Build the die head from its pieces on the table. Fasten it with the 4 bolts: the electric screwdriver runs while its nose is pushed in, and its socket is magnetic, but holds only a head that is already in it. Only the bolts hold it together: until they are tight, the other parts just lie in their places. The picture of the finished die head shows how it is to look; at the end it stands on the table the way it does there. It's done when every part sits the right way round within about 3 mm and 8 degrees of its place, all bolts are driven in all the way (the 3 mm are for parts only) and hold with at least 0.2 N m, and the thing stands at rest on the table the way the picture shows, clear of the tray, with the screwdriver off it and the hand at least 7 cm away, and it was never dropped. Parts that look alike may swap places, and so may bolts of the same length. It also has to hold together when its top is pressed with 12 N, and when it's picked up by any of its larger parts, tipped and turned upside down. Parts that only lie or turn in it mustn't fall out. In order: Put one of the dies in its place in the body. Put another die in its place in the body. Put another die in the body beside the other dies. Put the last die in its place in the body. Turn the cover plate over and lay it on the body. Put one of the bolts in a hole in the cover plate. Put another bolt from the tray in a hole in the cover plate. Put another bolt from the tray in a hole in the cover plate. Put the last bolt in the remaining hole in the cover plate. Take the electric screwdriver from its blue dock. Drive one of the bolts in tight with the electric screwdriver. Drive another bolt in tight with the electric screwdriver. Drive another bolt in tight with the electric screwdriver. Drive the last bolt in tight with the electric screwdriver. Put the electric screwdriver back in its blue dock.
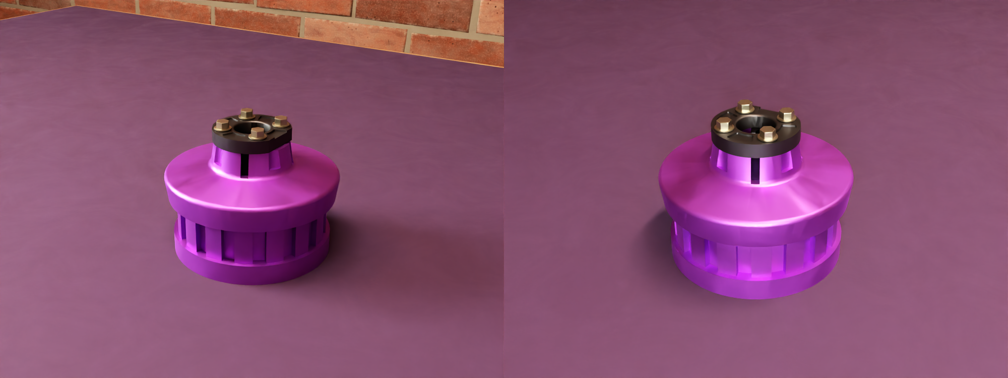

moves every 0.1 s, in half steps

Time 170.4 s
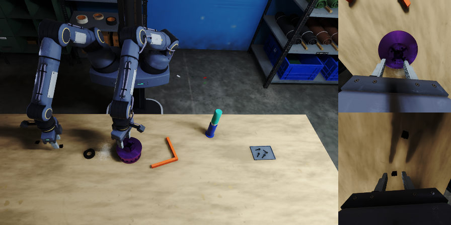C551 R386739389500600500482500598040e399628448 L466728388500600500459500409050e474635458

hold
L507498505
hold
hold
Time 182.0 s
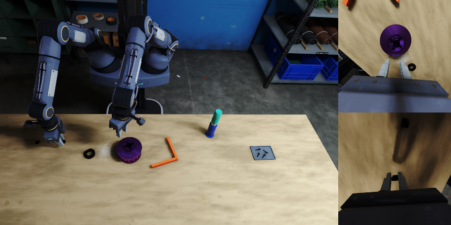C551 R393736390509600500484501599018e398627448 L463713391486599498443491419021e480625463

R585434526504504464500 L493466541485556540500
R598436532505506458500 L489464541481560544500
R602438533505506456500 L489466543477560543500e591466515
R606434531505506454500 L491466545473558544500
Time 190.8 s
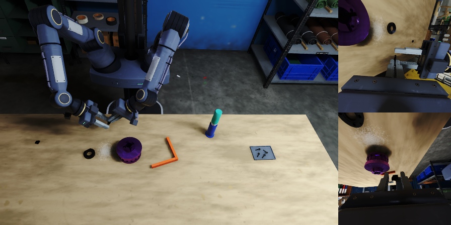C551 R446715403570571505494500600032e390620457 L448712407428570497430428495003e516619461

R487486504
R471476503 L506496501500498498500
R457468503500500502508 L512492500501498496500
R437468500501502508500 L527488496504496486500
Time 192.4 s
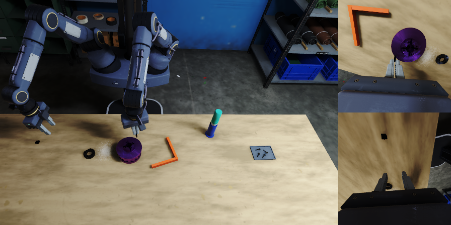C551 R379722397522598502511496599040e386621458 L478721397500600500406500465003e485622463

R400530494499510530500
R412536496498508526500
R432544497498506522500
R454546499499504516500
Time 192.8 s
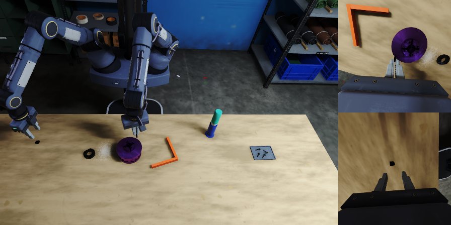C551 R361730395504600500517499598040e386626453 L478722397500600500406500465003e485622463

R476546498498504510500
R490540500
R497530504
R499516504
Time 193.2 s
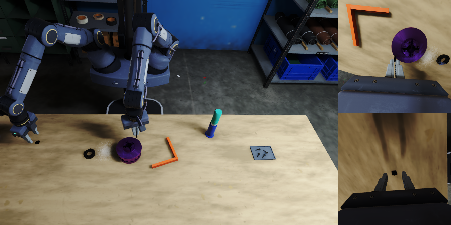C551 R357738395500600500519500598040e385630450 L478722397500600500406500465003e485622463

hold
hold
hold
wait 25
L496498501
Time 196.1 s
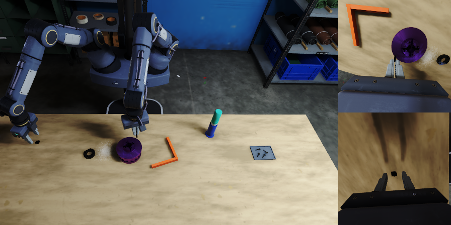C551 R357739395500600500519500598040e385631450 L478722397500600500406500465003e485622463

L489500502
L478500500
L465502501
L460504500
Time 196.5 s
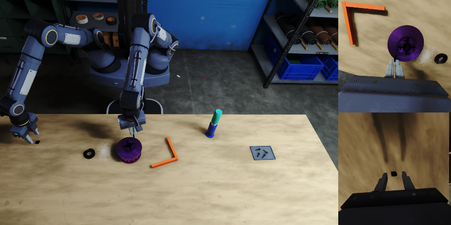C551 R357739395500600500519500598040e385631450 L474722397500600500406500465003e483623463

L461508502
L467510501
L478512498498498502500
L492510499
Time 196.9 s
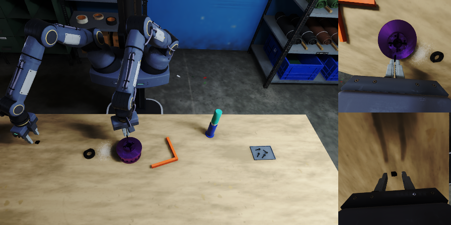C551 R357739395500600500519500598040e385631450 L467725396500600500407500464003e479626463

L498504500
L502500502500500500500
L502500502
hold
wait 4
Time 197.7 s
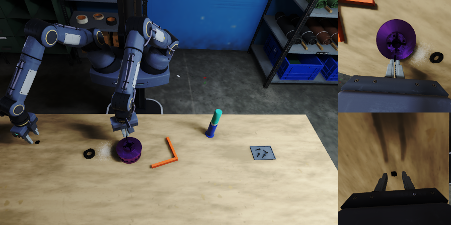C551 R357739395500600500519500598040e385631450 L466726396500600499407500464003e479626462

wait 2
L502500500
L504502501
L504504499
L505504497
L503504492
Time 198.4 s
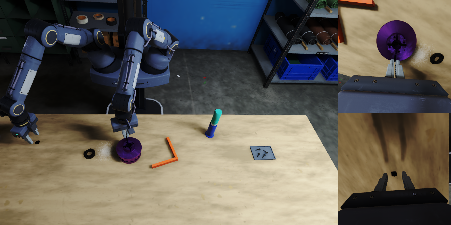C551 R357739395500600500519500598040e385631450 L467727395500600499407500464003e479627462

L504502490
L504500490
L506498491
L506498489
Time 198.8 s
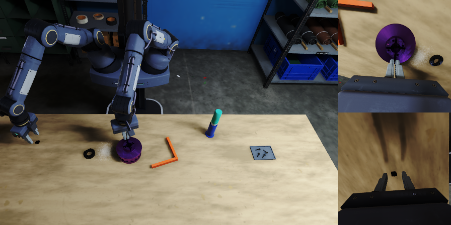C551 R357739395500600500519500598040e385631450 L467727393500600500407500464003e480628460

L505500495
L502500498
R502498502 L502500500
hold
hold
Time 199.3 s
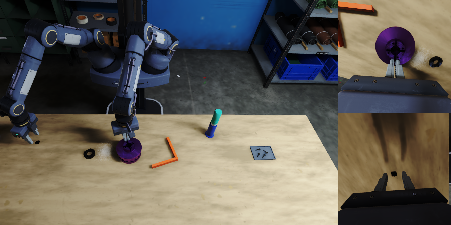C551 R357739395500600500519500598040e385631450 L468727392500600499407500464003e480629459

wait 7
L502498502500500500540
L502498502500500500540
L502498502500500500540
L502498502500500500540
L502500502500500500540
L502500502500500500528
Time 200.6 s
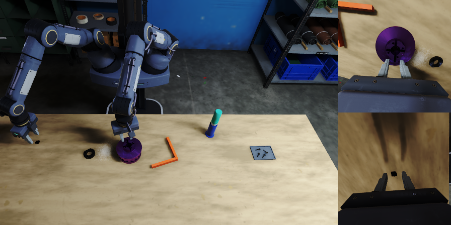C551 R357739395500600500519500598040e385631450 L468727392500600500407500464036e480629459

hold
hold
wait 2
L502498500500498500500
L500498498500492500500
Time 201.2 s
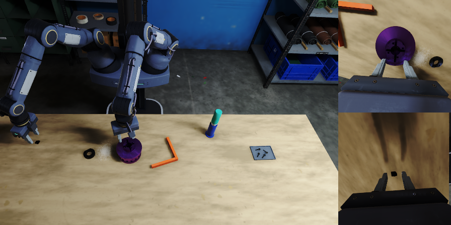C551 R357739395500600500519500598040e385631450 L468727392500600500407500464050e480629459

L496500497500484500500
L494500497500472502500
L493500495500460502500
L491498492500450500500
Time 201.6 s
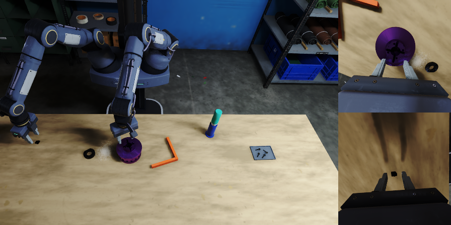C551 R357739395500600500519500598040e385631450 L466728391499600500415499447050e478631459

L489498490500444500500e472522499
L487500490500442500500
L489500490500444500500
L492500489500454500500
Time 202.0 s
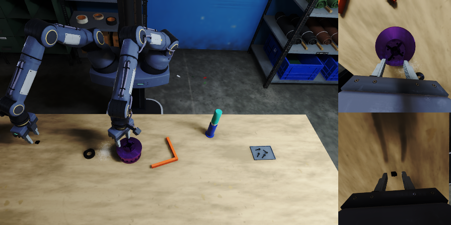C551 R357739395500600500519500598040e385631450 L464728388500600500443500418050e473635459

L498498488500464500500
L502498488500478500500
L504498488498488502500
L506500489
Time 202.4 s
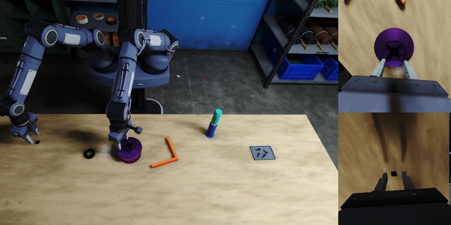C551 R357739395500600500519500598040e385631450 L463728386500600500459500409050e472638457

L506500489500498500500
L505500493
L505500495
hold
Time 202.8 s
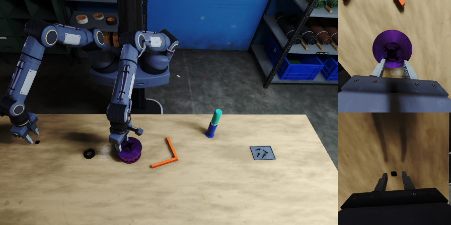C551 R357739395500600500519500598040e385631450 L464728384500600501460501408051e473639456

hold
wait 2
L504498499
L502494502
L501486508
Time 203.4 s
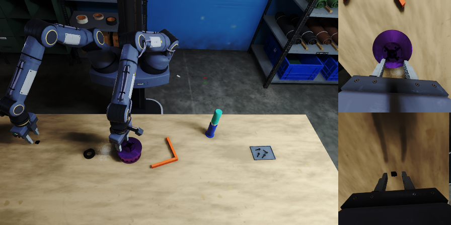C551 R357739395500600500519500598040e385631450 L464728384500600501460501408050e473639456

L498474512
L496464514
L496462512
L499468506
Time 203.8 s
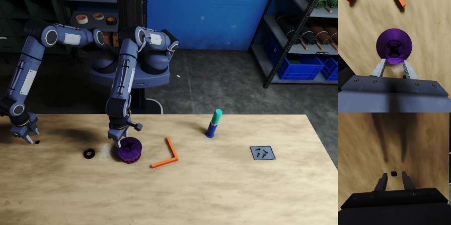C551 R357739395500600500519500598040e385631450 L463722386500600500459500409050e473635459

L501476504
hold
L502494502
hold
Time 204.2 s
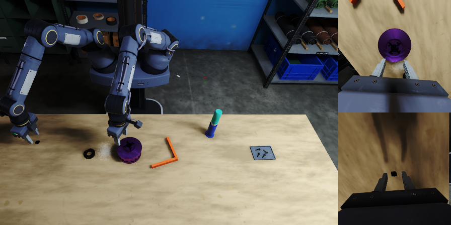C551 R357739395500600500519500598040e385631450 L463719386500600500459500409050e473634460

hold
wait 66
R502502500500500500490
R502506500
R502514500
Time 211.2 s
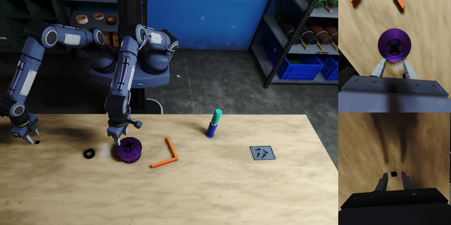C551 R357740395500600500519500598031e385631449 L463719386500600500459500409050e473634460

R500520500
R500524500
R500522500
R502518500
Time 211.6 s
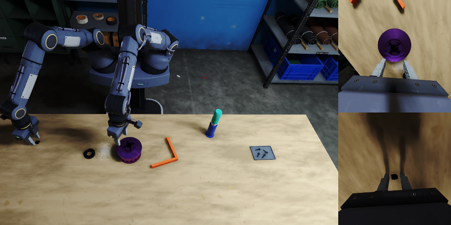C551 R357745395500600500519500598030e384634447 L463719386500600500459500409050e473634460

R500510500
hold
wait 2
R502500502500500500484
hold
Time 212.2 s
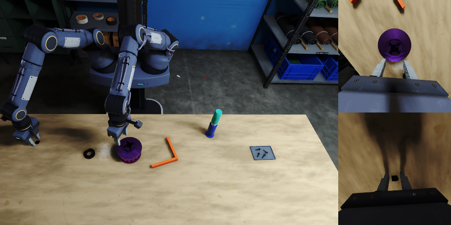C551 R357746394500600500519500598030e384635447 L463719386500600500459500409050e473634460

hold
hold
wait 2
R502500502500500502495
hold
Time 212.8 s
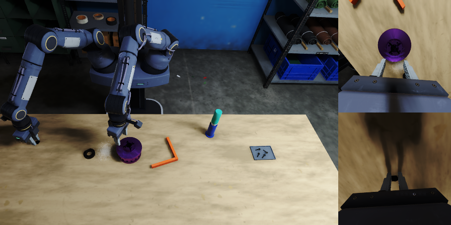C551 R357746394500600500519500598018e384635447 L463719386500600500459500409050e473634460

hold
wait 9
R502492502
R504482503
R512466504501498496500
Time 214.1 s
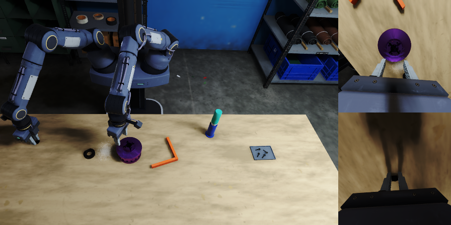C551 R357745395499600500519500598018e385634447 L463719386500600500459500409050e473634460

R525454506501498492500
R545448507500496488500
R567448509501494484500 L502498502500500502470
R587452512500492478500 L501496504499506504500
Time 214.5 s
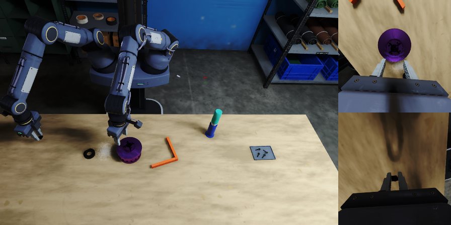C551 R365736396507600500516499599018e386628452 L463719386500600500459500409050e473634460

R599454516501492472500 L501492508499512508500
R605456515501492470500 L500484514497524518500
R606458511501492470500 L499478518494536525500
R606458509499490471500 L496472522491546533500
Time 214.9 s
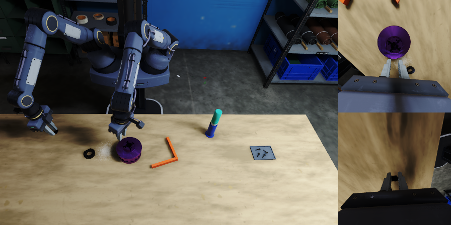C551 R386727398527596501510496599018e386622457 L463716388489599499446493416020e479628461

R606456509499490471500 L494466527488554539500
R606456511499492471500 L495462532481556540500
R605456513499492469500 L497462534477556541500
R605458515497492469500 L497462534473554540500e587468512
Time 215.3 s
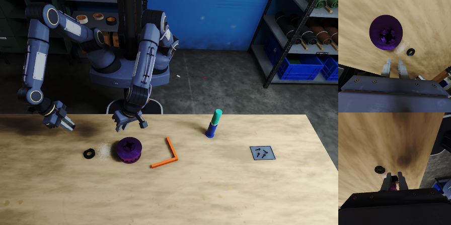C551 R407719400545589503503496600018e386618460 L461710394461592497424466445020e496618464

R605460517497492471500 L497460530471552540500
R607460515497492471500 L492464527468548537500
R602460510496494473500 L490472525468542533500
R594470509496494475500 L482488521473532528500
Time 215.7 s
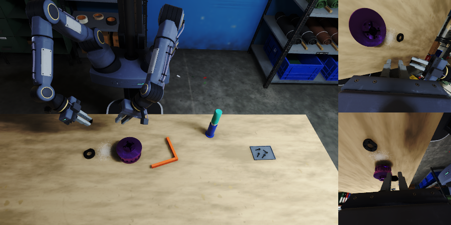C551 R428711402562579504497498600018e387617462 L460703399438578496424438481020e512614466

R586486510497496479500 L475502518480524521500
R565506509498498486500 L468518511490512511500
R551520508499498492500 L465526504495506505500
R533526507 L472524499
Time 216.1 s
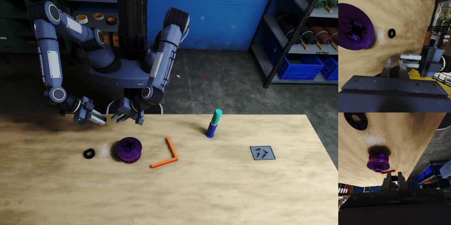C551 R443711404570571504494500600018e388618460 L454706401430571496429430496020e516617463

R521520505 L482518499
R510510504 L492508501
R504504503
hold
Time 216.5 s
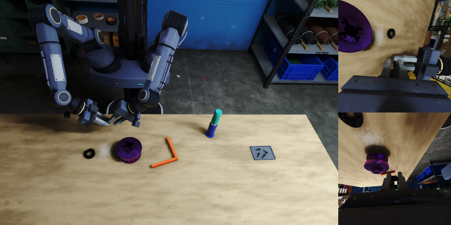C551 R446714404570571504494500600018e389620458 L451708401430571496429429496020e515618462

hold
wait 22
L500498502500500500493
L498500502
L496504501
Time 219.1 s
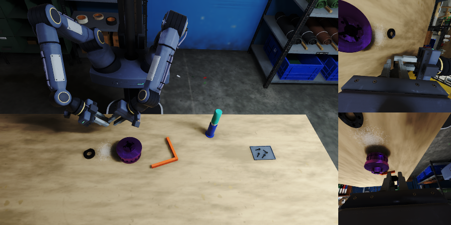C551 R446714404570571504494500600018e389620458 L451708401430571496429430496019e515618462

L492506501
L490508500
L488510500500500502500
L490510500
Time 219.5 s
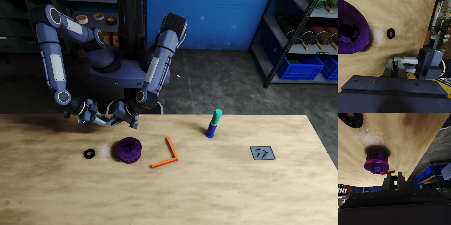C551 R446714404570571504494500600018e389620458 L448710401429570496430429496013e514620460

L494508501
L496504501
hold
L500500502
L500498502498500500487
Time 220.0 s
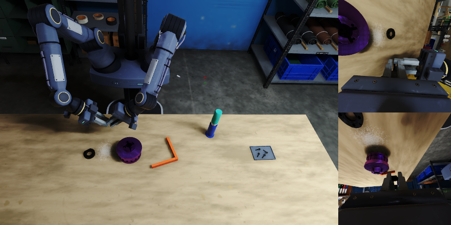C551 R446714404570571504494500600018e389620458 L448712401429570496430429496013e513621459

hold
hold
L502500502
hold
hold
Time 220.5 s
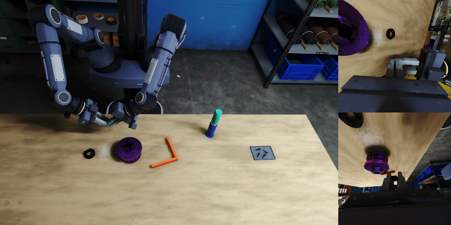C551 R446714404570571504494500600018e389620458 L448712401429570496430429497003e513621459

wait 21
R500498502500500500514
hold
hold
hold
hold
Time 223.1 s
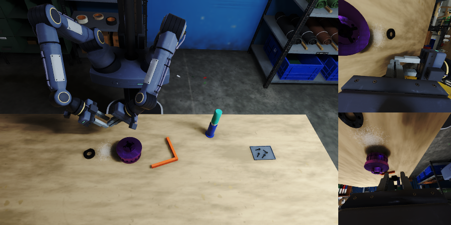C551 R446714404570571504494500600032e389620458 L448712401429570496430429497003e513621459

R502498502
R500496502
R494490501
R484480501 L502496502
R469470505 L508492499502500498500
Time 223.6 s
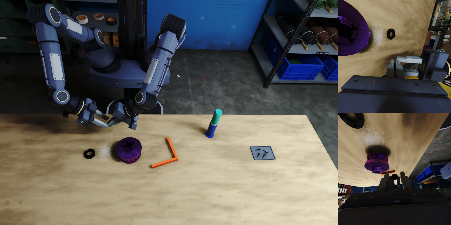C551 R444712404570571504494500600032e388619459 L448712401429570496430429497003e513621459

R454464509 L515490492503498492500
R440466519 L530490478505494481500
R430476529 L543492462509490469500
R425494549 L557498446514486454500
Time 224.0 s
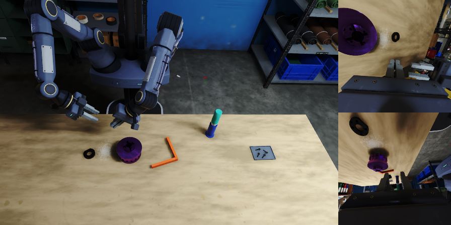C551 R433706407570571504494500600032e384615466 L453710396438579496422438491003e509619460

R423510561 L568504432515480442500
R431516562 L572510429512476435500
R438514555500500500500 L573516427511474435500
R459510540 L561524439507478444500
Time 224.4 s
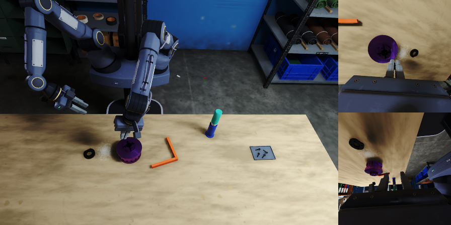C551 R418709419570571504494500600032e378612473 L467712382477597498406477473003e492628456

R473506526 L549532449505482456500
R490502515 L531538469502490472500
L516542486500494486500
R502500502 L507534497
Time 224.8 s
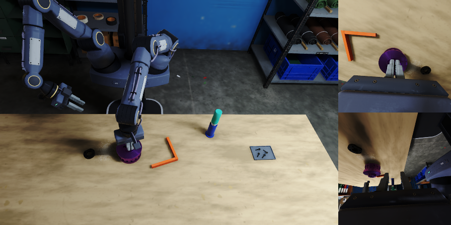C551 R414710422570571504494500600032e376612475 L474719374499600500407499464003e486640449

L504522501
L502510502500500500500
R502498502
L502500502
